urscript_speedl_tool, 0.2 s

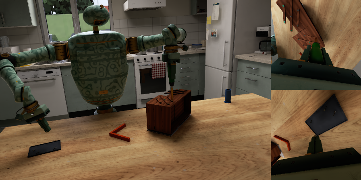R -472 446 932, 35 93 7, -93 34 10, 2. L 170 236 1025, 0 100 0, 20 0 -98, 35. Base. Camera 538, -2 28 96, 100 7 0

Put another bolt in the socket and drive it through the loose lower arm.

speedl(in_tool([-0.037, -0.077, -0.015, 0.36, -0.10, -0.58]), a=5) # right
rq_move(255) # right
speedl(in_tool([0.000, 0.000, 0.000, 0.00, 0.00, 0.00]), a=5) # left
rq_move(198) # left
set_base([0.000, 0.000, 0.00])
